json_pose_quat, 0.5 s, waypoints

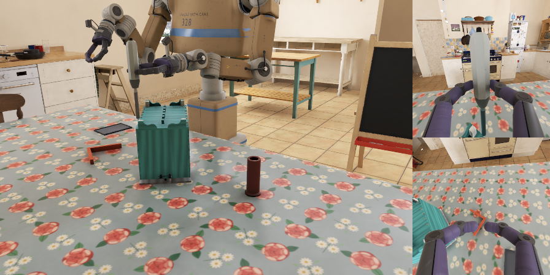R 525 -172 337, 64 20 -75, 8 -98 -19, 9, tips 0 -13 130, 0 13 130. L 624 210 347, 99 -12 -4, -12 -99 0, 23, tips 0 21 145, 0 -19 146. Base. Camera 1268 1015 494, -72 -61 -33, -64 77 -1
{"right": {"position": [0.525, -0.172, 0.337], "rotation": [0.103, -0.934, -0.004, -0.341], "gripper": 0.009, "thumb": [0.000, -0.013, 0.130], "index": [0.000, 0.013, 0.130]}, "left": {"position": [0.624, 0.210, 0.347], "rotation": [0.043, 0.721, -0.041, 0.691], "gripper": 0.023, "thumb": [0.000, 0.021, 0.145], "index": [0.000, -0.019, 0.146]}, "base": [0.000, 0.000, 0.000]}

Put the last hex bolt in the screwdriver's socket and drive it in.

{"right": {"index": [0.000, 0.012, 0.130]}, "left": {"position": [0.624, 0.210, 0.341], "rotation": [0.043, 0.720, -0.041, 0.691], "gripper": 0.008, "thumb": [0.000, -0.005, 0.134], "index": [0.000, 0.020, 0.124]}}
